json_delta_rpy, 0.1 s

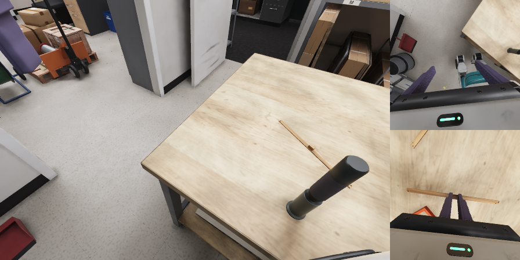R 335 -695 76, 0 0 -100, 80 -60 0, 17. L 325 185 415, 0 0 -100, 1 -100 0, 128. Base. Camera 148 -12 485, 66 -11 -74, -16 -99 0

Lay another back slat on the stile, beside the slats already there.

{"right": {"position": {"x": -13.6, "y": -5.7, "z": 0.3}, "rotation": {"roll": 0.4, "pitch": 0.0, "yaw": -1.0}, "grip": 0.00}, "left": {"position": {"x": 3.7, "y": -5.8, "z": 0.0}, "rotation": {"roll": 0.0, "pitch": 0.0, "yaw": -1.0}}, "base": {"forward": 0.0, "left": 0.0, "turn_left": -1.8}}
